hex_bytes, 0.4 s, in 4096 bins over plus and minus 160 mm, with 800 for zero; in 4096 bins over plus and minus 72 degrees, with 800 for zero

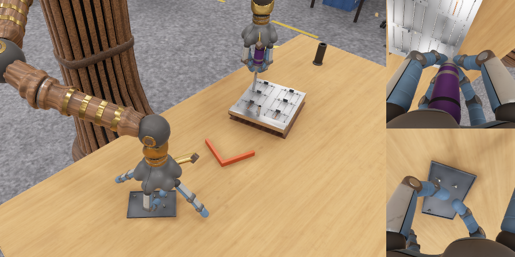R -96 835 594, -1 100 0, -41 0 -91, 13, tips 0 -16 163, 145 0 158, 0 16 163, -146 0 158. L 249 694 1116, 4 100 -3, -82 2 -57, 19, tips 0 20 177, 21 0 178, 1 -19 177, -17 0 178. Base. Camera 1630, 0 68 74, 100 0 0

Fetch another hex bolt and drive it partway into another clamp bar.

800800800800800800EF4800800800800800800800800800800800800814810805800800800FAD80080080080080080D800800800800800800800800800
